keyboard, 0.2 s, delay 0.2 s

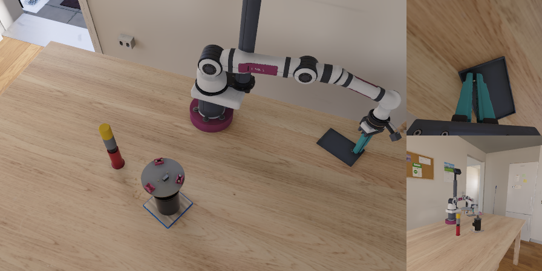R 556 1100 716, -10 99 -12, -91 -14 -38, 6. Camera 1118, 0 82 58, 100 1 0

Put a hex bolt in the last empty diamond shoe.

> a9 r16 s3 k1 e1 j1 x6
